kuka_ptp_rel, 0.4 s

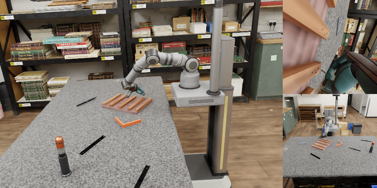R joints -11 69 -29 82 -19 72 73, 371 -191 52, -77 -1 -64, 1 -100 0, 0, tips 15 34 91, 16 44 92, 5 36 58. Torso joints 570. Base. Camera 391 1571 743, 0 -93 -36, -100 2 -6

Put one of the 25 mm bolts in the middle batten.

PTP_REL {A1 0.26, A2 1.06, A3 0.25, A4 -1.00, A5 0.21, A6 0.02, A7 0.22}
